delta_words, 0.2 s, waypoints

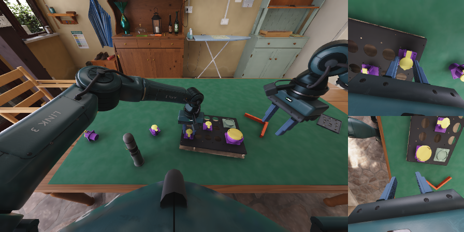R 332 291 258, 0 100 -1, -18 1 98, 50. L 77 466 368, 1 100 -1, -99 2 16, 37. Base. Head 0 44. Camera 533, 0 70 72, 100 0 0

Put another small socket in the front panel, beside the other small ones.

R right 0 L up 3 tipaway 0 open 9 B500500500
